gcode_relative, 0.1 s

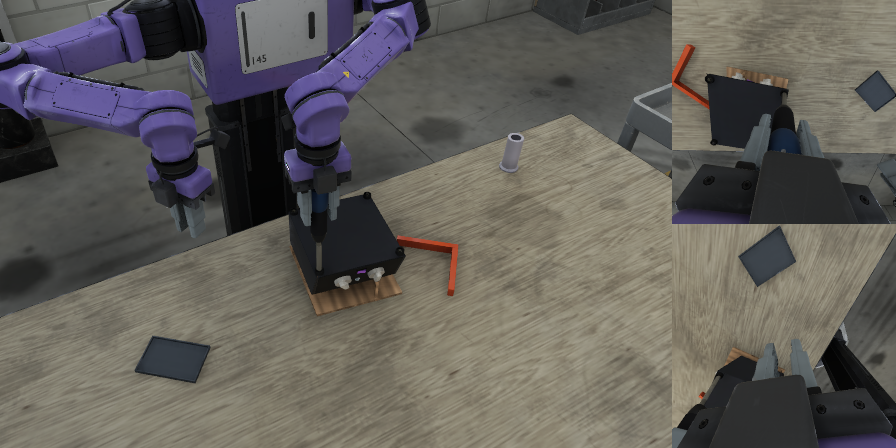R 432 -322 232, 0 1 -100, -86 -52 0, 20. L 534 -131 260, 0 0 -100, -16 -99 0, 34. Base. Camera 1193 -460 919, -64 35 -68, 48 88 1

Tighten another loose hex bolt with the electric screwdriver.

T2 G91 G1 X0.5 Y-0.5 Z-2.0 A0.0 B0.0 C0.0 S0.0
